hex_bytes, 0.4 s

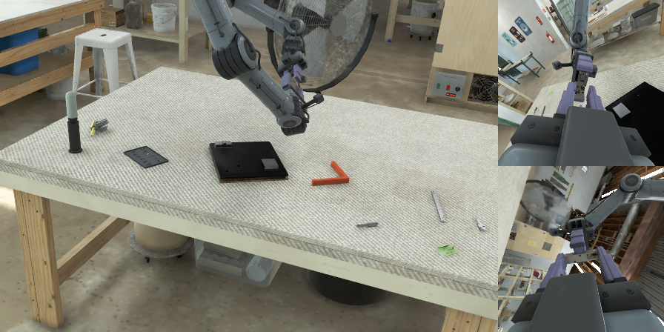R 177 596 1791, 3 -26 97, -65 -74 -17, 61. L 181 592 1823, -3 24 -97, -76 62 18, 26. Base. Camera 1663, 3 45 89, 100 -6 0

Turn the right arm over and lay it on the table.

80080080080080080074C802800892800800800B8B800800800
